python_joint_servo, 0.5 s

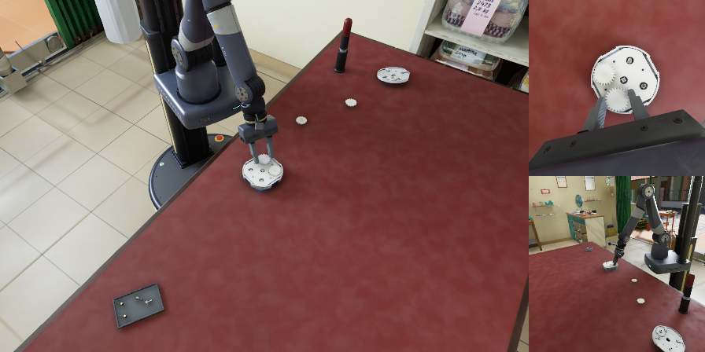R joints -6 30 117 -20 12 29, 459 23 50, 37 -4 -93, -10 -100 0, 41. Torso joints 430. Base. Camera 1134 -415 966, -52 34 -78, 55 84 0
arm.servo_j([-0.097, 0.527, 2.034, -0.341, 0.212, 0.514])
arm.gripper.move(0.041)
torso.move(0.430)
base.move(0.000, 0.000, 0.000)

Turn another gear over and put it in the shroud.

arm.servo_j([-0.101, 0.531, 2.040, -0.382, 0.199, 0.558])
arm.gripper.move(0.031)
